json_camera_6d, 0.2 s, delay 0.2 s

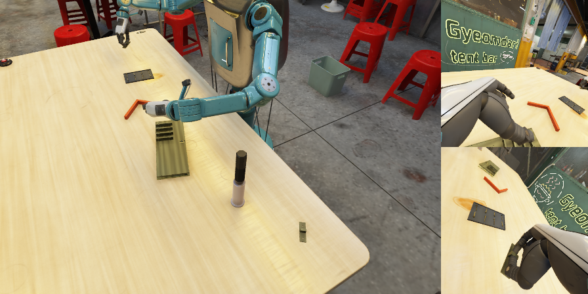R -523 -561 1600, 0 70 71, -25 69 -68, 0, tips 18 35 106, 19 54 108, 7 45 63. L -224 -146 1054, -14 -16 98, 99 -11 12, 53, tips 15 -1 125, 15 -93 125, 6 -44 74. Base. Camera 833, 1 -71 -71
{"right": {"position": [-0.523, -0.561, 1.600], "rotation": [0.969, 0.177, -0.169, -0.245, 0.688, -0.683], "gripper": 0.000, "thumb": [0.018, 0.035, 0.106], "index": [0.019, 0.054, 0.108], "middle": [0.007, 0.045, 0.063]}, "left": {"position": [-0.224, -0.146, 1.054], "rotation": [-0.090, -0.981, -0.170, 0.987, -0.111, 0.120], "gripper": 0.053, "thumb": [0.015, -0.001, 0.125], "index": [0.015, -0.093, 0.125], "middle": [0.006, -0.044, 0.074]}, "base": [0.000, 0.000, 0.000]}

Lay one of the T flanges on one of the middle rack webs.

{"right": {"position": [-0.522, -0.564, 1.597], "rotation": [0.971, 0.172, -0.164, -0.237, 0.689, -0.685], "gripper": 0.000, "thumb": [0.018, 0.038, 0.104], "index": [0.020, 0.050, 0.106], "middle": [0.007, 0.045, 0.063]}, "left": {"position": [-0.222, -0.204, 0.995], "rotation": [-0.088, -0.981, -0.173, 0.987, -0.110, 0.119], "gripper": 0.053, "thumb": [0.015, -0.001, 0.125], "index": [0.015, -0.093, 0.125], "middle": [0.006, -0.044, 0.074]}, "base": [0.000, 0.000, 0.000]}
